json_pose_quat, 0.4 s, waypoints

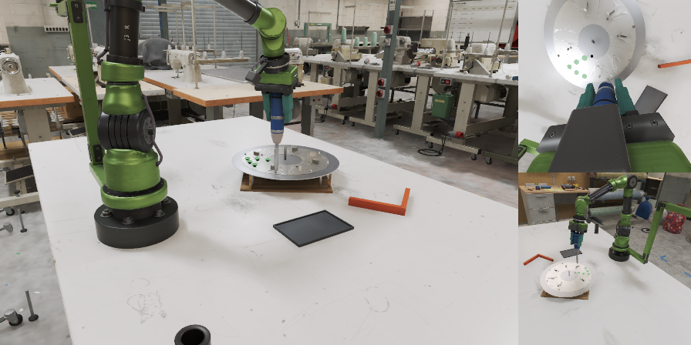R 373 14 203, 23 15 -96, 54 -84 0, 38. Camera -172 -743 401, 51 79 -35, 84 -54 1
{"arm": {"position": [0.373, 0.014, 0.203], "rotation": [0.039, -0.950, -0.279, -0.133], "gripper": 0.038}}

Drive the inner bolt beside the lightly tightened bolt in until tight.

{"arm": {"position": [0.376, 0.020, 0.211], "rotation": [0.040, -0.950, -0.279, -0.136], "gripper": 0.000}}
